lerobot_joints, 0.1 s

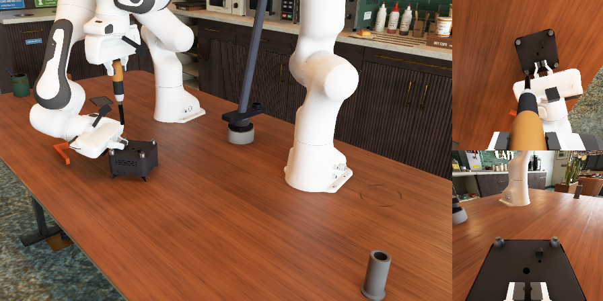R joints 2 38 15 119 59 78 26, 451 -55 854, -59 77 -25, 79 61 0, 5. L joints 27 6 25 115 -2 57 -14, 422 -92 1072, 1 -3 -100, 92 39 0, 34. Camera 975 980 1368, -61 -66 -43, -74 67 1
{"right_j1.pos": 2.2, "right_j2.pos": 37.9, "right_j3.pos": 15.1, "right_j4.pos": 118.7, "right_j5.pos": 58.5, "right_j6.pos": 78.4, "right_j7.pos": 26.2, "right_grip.pos": 7, "left_j1.pos": 26.7, "left_j2.pos": 5.8, "left_j3.pos": 25.2, "left_j4.pos": 115.4, "left_j5.pos": -2.3, "left_j6.pos": 57.2, "left_j7.pos": -14.4, "left_grip.pos": 43}

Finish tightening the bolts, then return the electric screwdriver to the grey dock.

{"right_j1.pos": 2.4, "right_j2.pos": 38.2, "right_j3.pos": 15.0, "right_j4.pos": 118.7, "right_j5.pos": 58.3, "right_j6.pos": 77.8, "right_j7.pos": 26.1, "right_grip.pos": 10, "left_j1.pos": 26.8, "left_j2.pos": 6.3, "left_j3.pos": 25.2, "left_j4.pos": 115.9, "left_j5.pos": -2.6, "left_j6.pos": 56.3, "left_j7.pos": -13.6, "left_grip.pos": 35}
